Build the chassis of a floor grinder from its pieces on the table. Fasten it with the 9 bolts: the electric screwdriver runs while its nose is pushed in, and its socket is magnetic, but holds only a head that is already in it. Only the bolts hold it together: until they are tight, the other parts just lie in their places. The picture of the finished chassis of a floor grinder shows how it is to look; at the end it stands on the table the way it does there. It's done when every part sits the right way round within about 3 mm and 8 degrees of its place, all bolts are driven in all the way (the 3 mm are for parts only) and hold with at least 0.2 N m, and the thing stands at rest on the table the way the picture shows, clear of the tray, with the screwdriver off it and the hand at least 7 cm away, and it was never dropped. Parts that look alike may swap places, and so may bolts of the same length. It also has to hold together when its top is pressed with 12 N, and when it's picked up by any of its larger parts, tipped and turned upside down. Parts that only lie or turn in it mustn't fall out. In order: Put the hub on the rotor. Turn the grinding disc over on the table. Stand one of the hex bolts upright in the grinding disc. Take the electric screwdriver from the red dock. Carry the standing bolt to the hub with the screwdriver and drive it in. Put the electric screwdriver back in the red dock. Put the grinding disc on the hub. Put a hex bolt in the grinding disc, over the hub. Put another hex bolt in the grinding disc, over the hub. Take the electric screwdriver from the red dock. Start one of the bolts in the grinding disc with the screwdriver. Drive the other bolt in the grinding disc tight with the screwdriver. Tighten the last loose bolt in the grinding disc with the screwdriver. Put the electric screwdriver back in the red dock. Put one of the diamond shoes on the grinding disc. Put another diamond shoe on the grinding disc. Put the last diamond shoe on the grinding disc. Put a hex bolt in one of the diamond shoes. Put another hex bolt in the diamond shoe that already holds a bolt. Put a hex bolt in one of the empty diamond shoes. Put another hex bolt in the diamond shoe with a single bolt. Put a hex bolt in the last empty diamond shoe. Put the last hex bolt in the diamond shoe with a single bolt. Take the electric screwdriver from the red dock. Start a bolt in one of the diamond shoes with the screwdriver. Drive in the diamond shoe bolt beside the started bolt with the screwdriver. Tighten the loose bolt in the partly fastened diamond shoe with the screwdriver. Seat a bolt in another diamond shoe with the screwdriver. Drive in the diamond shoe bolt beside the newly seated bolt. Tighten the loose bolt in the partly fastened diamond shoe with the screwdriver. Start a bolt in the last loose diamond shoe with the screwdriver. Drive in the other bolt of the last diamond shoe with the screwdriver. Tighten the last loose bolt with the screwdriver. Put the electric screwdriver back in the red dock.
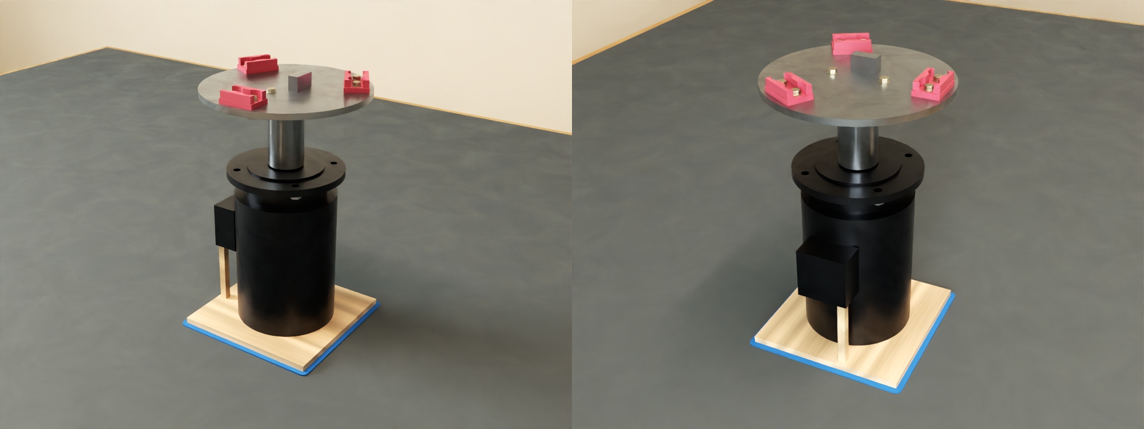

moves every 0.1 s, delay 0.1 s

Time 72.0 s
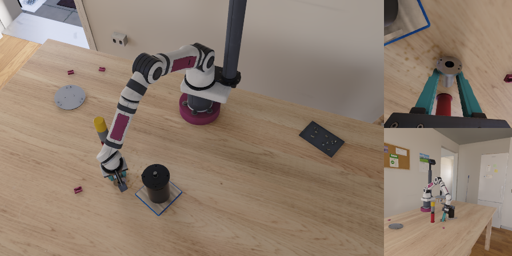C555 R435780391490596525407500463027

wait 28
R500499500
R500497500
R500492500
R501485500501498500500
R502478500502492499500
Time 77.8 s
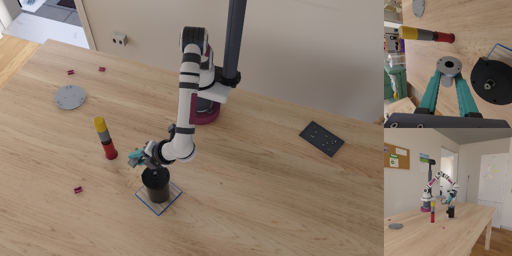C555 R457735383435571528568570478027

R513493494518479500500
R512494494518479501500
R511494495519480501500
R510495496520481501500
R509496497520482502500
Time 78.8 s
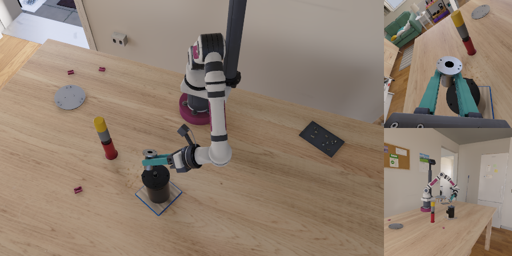C555 R467730378414548518544550575027

R507498497522486503500
R507500496522486504500
R506504497520488504500
R505508497516491503500
R503512498510494502500
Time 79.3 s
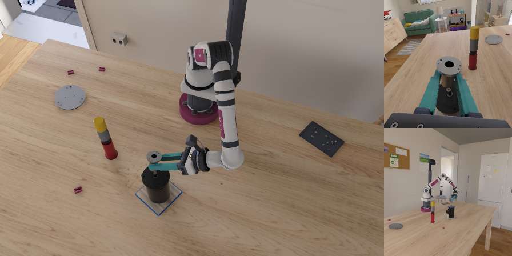C555 R470731376408536514522520596027

R501514499504497501500
R501511500501499500500
hold
R500501500
hold
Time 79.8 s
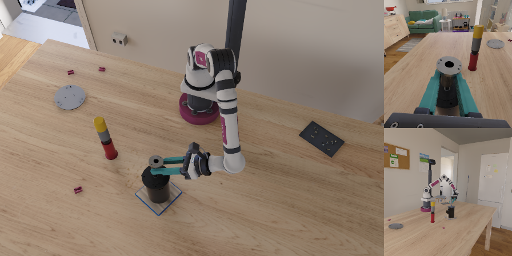C555 R471735376407535513519516597027

hold
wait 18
R501501500
R501503500501501500500
R500503500
R500503500
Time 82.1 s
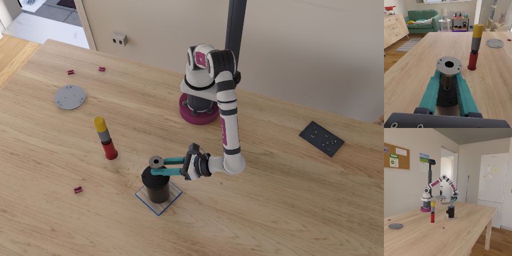C555 R471736376407535514520515597027

R500502499
R499501499
hold
R498501499
R498501498502500499500
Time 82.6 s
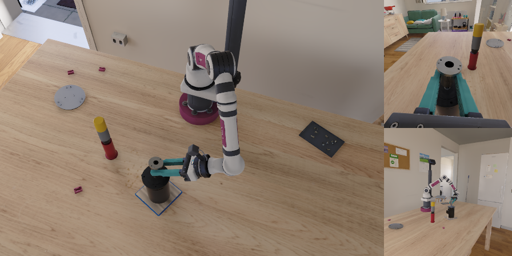C555 R471737376407535514520516597027

R499500498504500497500
R498500498505499495500
R498500498506499495500
R499500498506499495500
R499500498505499495500
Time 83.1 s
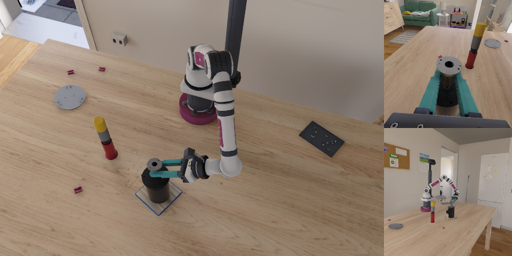C555 R470737375410540517521505598027

R499500499503500497500
R500500500501500499500
hold
hold
hold
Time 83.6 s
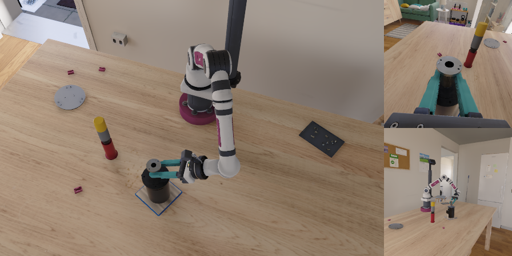C555 R470738375412543518521501598027

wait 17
R500501500
R499502500
R499503500
R500504500
R500504500500499499500
R500503500
